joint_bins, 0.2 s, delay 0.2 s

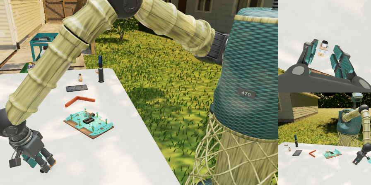R joints 116 5 -20 79 4 -55 141, 770 -478 49, -33 -13 -94, 35 -93 1, 50. Torso joints 630. Base. Camera 983 183 599, -68 -61 -40, -68 73 3

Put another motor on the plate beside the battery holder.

127 127 127 129 128 129 129 115 128 128 128 128
